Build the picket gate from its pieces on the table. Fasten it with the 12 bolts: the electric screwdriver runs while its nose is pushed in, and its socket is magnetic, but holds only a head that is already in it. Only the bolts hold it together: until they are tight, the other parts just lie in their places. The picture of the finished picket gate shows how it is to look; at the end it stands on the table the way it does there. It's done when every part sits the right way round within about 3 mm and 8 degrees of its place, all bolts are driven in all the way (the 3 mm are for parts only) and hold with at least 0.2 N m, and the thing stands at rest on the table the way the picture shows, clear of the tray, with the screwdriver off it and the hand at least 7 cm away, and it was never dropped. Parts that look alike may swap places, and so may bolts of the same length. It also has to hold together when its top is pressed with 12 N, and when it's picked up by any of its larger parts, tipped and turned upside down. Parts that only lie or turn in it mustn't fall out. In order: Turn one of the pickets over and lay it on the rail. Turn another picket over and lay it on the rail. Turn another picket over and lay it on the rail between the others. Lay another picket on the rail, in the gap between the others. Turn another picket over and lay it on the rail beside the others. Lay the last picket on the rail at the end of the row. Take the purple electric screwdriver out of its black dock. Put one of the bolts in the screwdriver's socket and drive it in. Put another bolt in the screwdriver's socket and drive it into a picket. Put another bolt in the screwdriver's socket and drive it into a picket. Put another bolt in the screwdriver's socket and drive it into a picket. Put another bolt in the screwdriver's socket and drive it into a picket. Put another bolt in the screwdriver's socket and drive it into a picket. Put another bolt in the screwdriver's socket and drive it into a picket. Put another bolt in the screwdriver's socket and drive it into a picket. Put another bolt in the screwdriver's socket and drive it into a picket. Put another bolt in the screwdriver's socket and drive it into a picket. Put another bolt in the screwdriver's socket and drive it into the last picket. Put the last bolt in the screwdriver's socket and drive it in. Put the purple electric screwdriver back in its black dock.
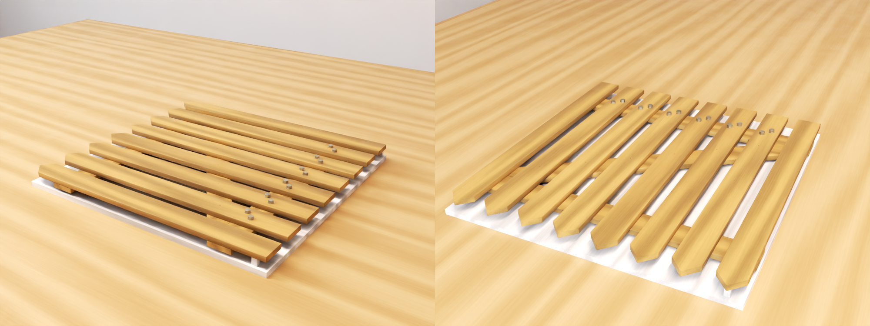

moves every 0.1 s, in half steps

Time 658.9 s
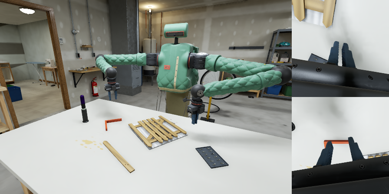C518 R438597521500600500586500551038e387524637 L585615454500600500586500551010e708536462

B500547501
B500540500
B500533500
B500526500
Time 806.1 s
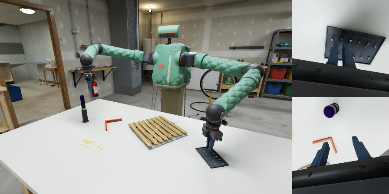C518 R393572511500600501471500596056e379495636 L592631412501600500516500401011e685536488

R427502465498472502500
R446508474500480502500
R468510488500488502500e506508465
R485510495
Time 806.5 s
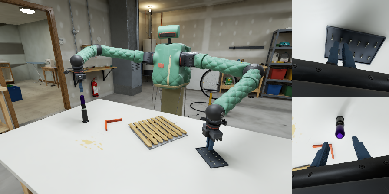C518 R381574504500600500456500590056e380497631 L592631412501600500516500401011e685535488

R496504501498498500500
hold
hold
R500498502
hold
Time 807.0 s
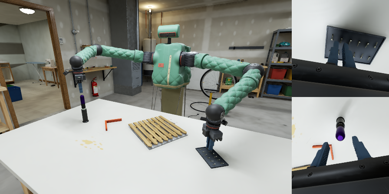C518 R380575504500600500455500590056e380497631 L592631412501600500516500401011e685535488

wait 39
R500500502
R500504502
R499514504
R499526504
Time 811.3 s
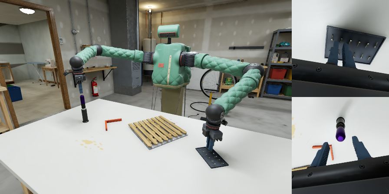C518 R380576504500600500456500590056e380498631 L592631412501600500516500401011e685535488

R499540504
R499550504
R501556504
R501562504e505528470
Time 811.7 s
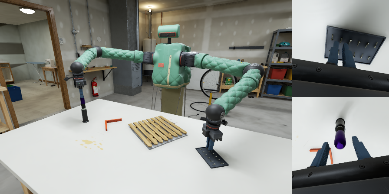C518 R381587504500600500456500590056e379502630 L592631412501600500516500401011e685535488

R500560502
R499554504
R499540504
R499534504
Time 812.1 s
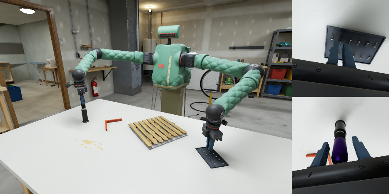C518 R381598504500600500456500590056e379507628 L592631412501600500516500401011e685536488

R500520502
R499512504
R499506504
hold
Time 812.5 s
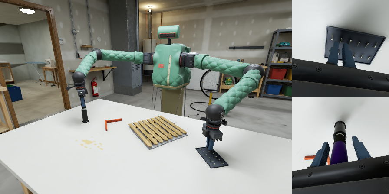C518 R380603504500600500456500590056e379508627 L592631412501600500516500401011e685536488

hold
R500496502500500500460
R500496502500500500460
R500498502500500500460
R499498504500500500460
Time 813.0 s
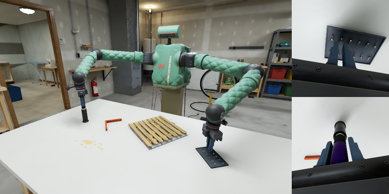C518 R380602504500600500456500590030e379508627 L592631412501600500516500401011e685536488

R499498506500500500490
R499498506500500500490
R499498506502500500490
hold
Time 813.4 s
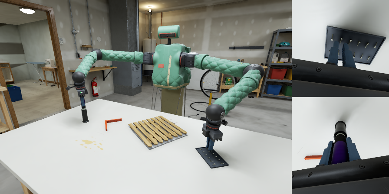C518 R380602504500600499455501590030e379508627 L592631412501600500516500401011e685536488

hold
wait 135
L500498502
L500502502
L498506502
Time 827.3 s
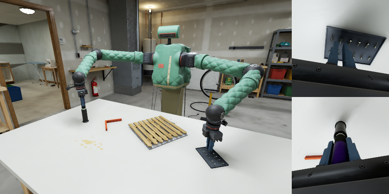C518 R380602504500600499455501590030e379508627 L592632412501600500516500401011e685536488

L497506504498502500500
L497506504
L500506502
L498506502500500502500
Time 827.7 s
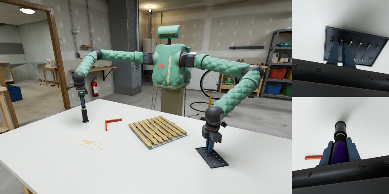C518 R380602504500600499455501590030e379508627 L592634412501600500515499401011e684537488

L500506502
L500504502
L500504502
hold
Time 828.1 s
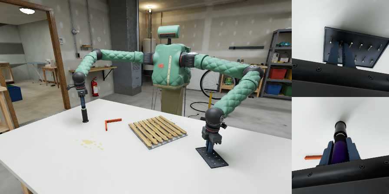C518 R380602504500600499455501590030e379508627 L591636411500600500515500401011e684538488

L499498504
hold
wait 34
R499494506
R499484506
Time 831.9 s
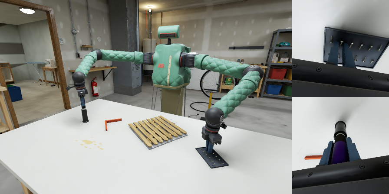C518 R380602504500600500455501590030e379508627 L591636412500600500515500401011e684538488

R499472504
R502456502 L500496502500500500497
R502442500
R500430502
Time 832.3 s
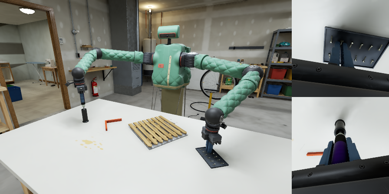C518 R381593504500600500456500590030e379506628 L591636411500600500515500401005e684538488

R500420502e505474493 L500498502500500500497
R499416504
R500412502
R508420503 L502496502
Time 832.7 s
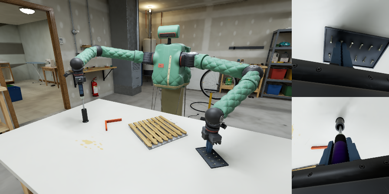C518 R381576504500600500456500590030e380499631 L591636412500600500515500401002e684538488

R520424501e509472485
R538436501 L502496502498500500506
R559448498
R580462496 L500494502
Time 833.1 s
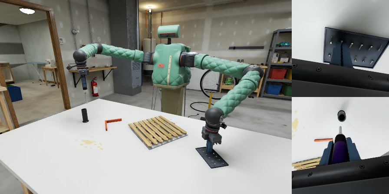C518 R390564504500600500456500590030e381493631 L591636412501600499515499401002e684538488

R594472494e514484466 L500490502
R603480494 L500482502500502500500
R607480494 L501470504
R609478495e518484454 L499458508502508502500
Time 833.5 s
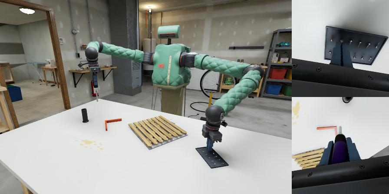C518 R413560502500600500456500590030e383489626 L591632412500600499514499401002e685537488

R604482496 L497456516505520507500
R604484496 L495456528506534513500
R606486496e522484445 L493462537505550519500e518492511
R610488497 L490468547506562525500
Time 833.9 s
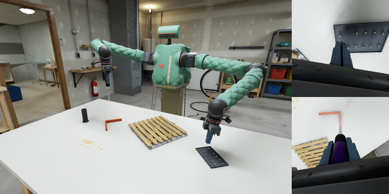C518 R436558500500600500456500590030e387485619 L590624418490599505484503401002e691535491

R609488495 L490474555505568529500
R606490496e531488436 L490478557500570533500
R606490496 L490476555498570536500
R606492496 L490478557495570538500
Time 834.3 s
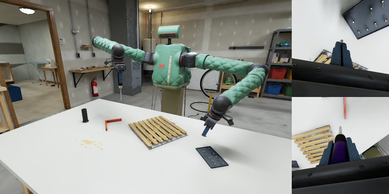C518 R459556499500600500456500590030e392480608 L588620429471595515437493423002e699535497

R606496496498500500500e539490430 L490480557491568537500
R607498494 L490480557487566538500
R611496495 L490480557485566542500
R609498495e552492424 L492482556482562544500
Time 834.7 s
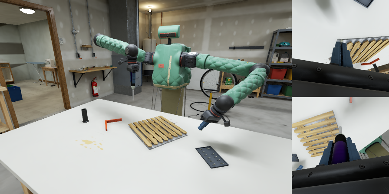C518 R482556497499600500456500590030e400477595 L586617440454586524414465462002e706536504

R607498492 L492486557480560547500
R609500495 L492486559475560548500
R606502496e562498424 L492486557473558548500
R606502496 L492486557471556550500
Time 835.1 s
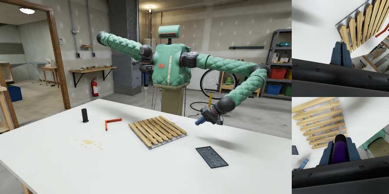C518 R506558495499600500456500590030e412474581 L584614452439572534426433508002e712537510

R602504496 L494488556469550551500
R602508497e569504429 L494490558464548553500
R604508496 L494492560462546556500
R604508496500500500500 L494492560462542556500e508508510
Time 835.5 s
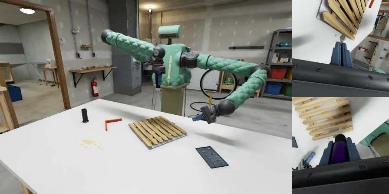C518 R528560494499600500456500590030e426473568 L583613464427554541466419547002e717538515

R609510495e583508429 L494494560459540558500
R607512494 L492494556455536557500
R602512496 L492496556455530557500
R604516498e588518438 L494498558455528559500
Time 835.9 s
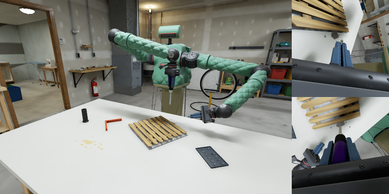C518 R551564493499600500456499590030e443473555 L581612476418535545513434574002e719539518

R604516498 L494498556453524561500
R602518496 L494500556451520560500
R596522496 L495502554454516557500
R584520498e580524459 L496502548456512553500
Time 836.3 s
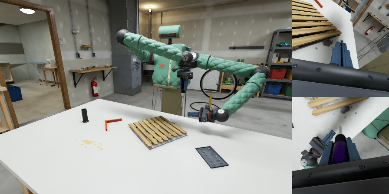C518 R572569491499600500456499590030e461476544 L581613488414515548544475586002e721542521

R559520500 L497502538466508543500
R536518500 L499500530474506530500
R514510500 L499498518485504518500
R504504503
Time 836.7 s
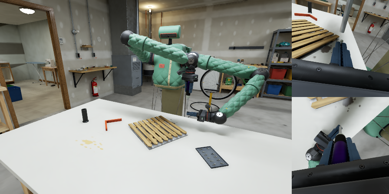C518 R579573491499600500456500590030e469479541 L581613492413506550550498587002e721545521

R499500504 L499498504498500502500
hold
hold
R500496502
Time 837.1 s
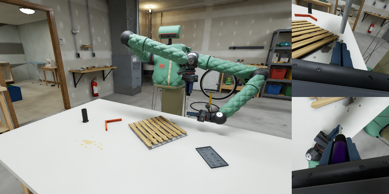C518 R579573491500600500456500590030e469479540 L581614493413506550550499587002e721545521

hold
hold
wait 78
R501498504
R505502505
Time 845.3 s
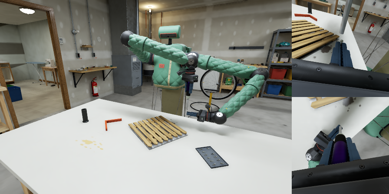C518 R579574491500600500456500590030e469479540 L581614493413506550550499587002e721545521

R507506505
R507508505
R505508505
R501508504
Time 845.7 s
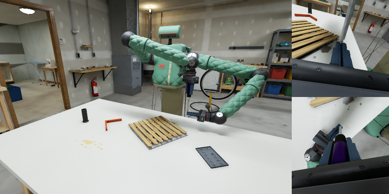C518 R581576491500600500456500590030e470480539 L581614492413506550550499587002e721545521

R499506504
R499504504
R499504504
R499508504
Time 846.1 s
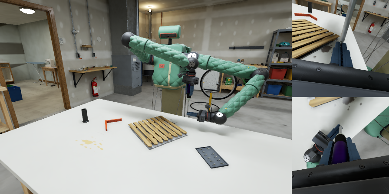C518 R581578491500600500456500590030e470481539 L581614493413506550550499587002e721545521

R500508502
R500508502
hold
R499504504 L499492504
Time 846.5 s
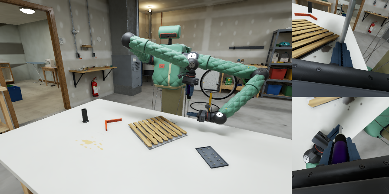C518 R581579491499600500456499590030e471482539 L581614492413506550550499587002e721545521

hold
hold
hold
hold
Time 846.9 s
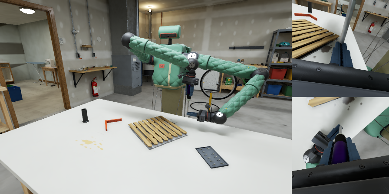C518 R581579491500600501456499590030e471482539 L581614493413506550550499587003e721545521

hold
L500494502500500502506
hold
hold
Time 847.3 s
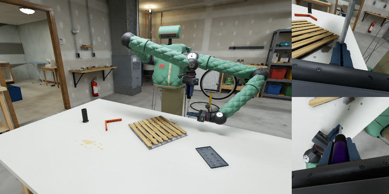C518 R581579491500600500455500589030e471482539 L581614493413506550550499587002e721545521

hold
hold
hold
hold
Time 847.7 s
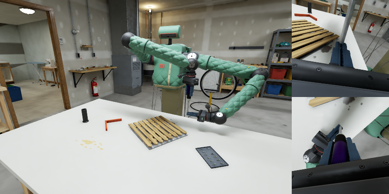C518 R581579491500600500455500590030e471482539 L581614493414506550550499587003e721545521

hold
hold
hold
hold
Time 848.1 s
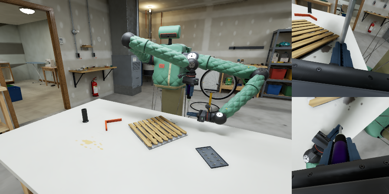C518 R581579491500600500455500590030e471482539 L581614492414506550550499587003e721545521

hold
hold
hold
hold
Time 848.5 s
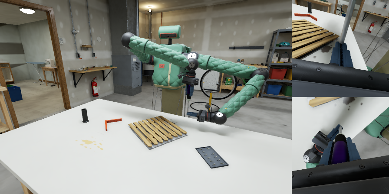C518 R581579491500600500455500590030e471482539 L581614492413506550550499587003e721545521

hold
hold
hold
hold
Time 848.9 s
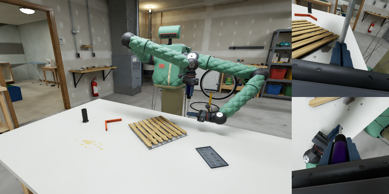C518 R581579491499600500455500590030e471482539 L581614492413506550550499587003e721545521

hold
hold
hold
hold
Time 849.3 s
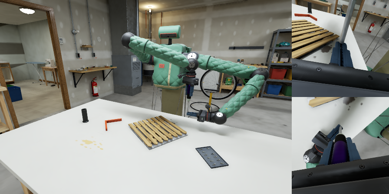C518 R581579491500600500455500590030e471482539 L581614493413506550550499587003e721545521

hold
hold
hold
hold
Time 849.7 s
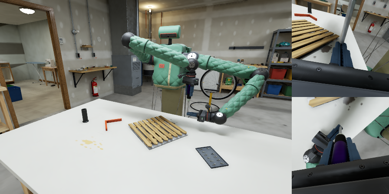C518 R581579491500600500455500590030e471482539 L581614492413506550550499587003e721545521

hold
hold
hold
hold
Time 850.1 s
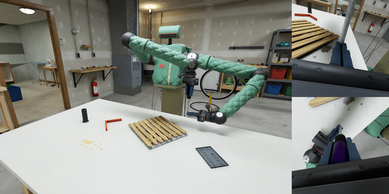C518 R581579491500600500455500590030e471482539 L581614493414506550550499587003e721545521

hold
hold
hold
hold
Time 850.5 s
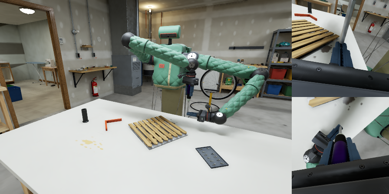C518 R581579491500600500455500590030e471482539 L581614493414506550550499587003e721545521

hold
hold
hold
hold
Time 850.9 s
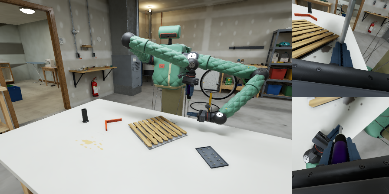C518 R581579491499600500455500590030e471482539 L581614492413506550550499587002e721545521

hold
hold
hold
hold
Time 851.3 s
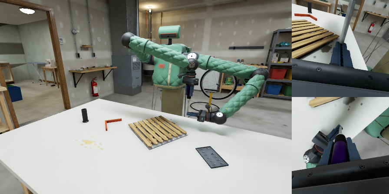C518 R581579491499600500455500590030e471482539 L581614493413506550550499587002e721545521

hold
hold
hold
hold
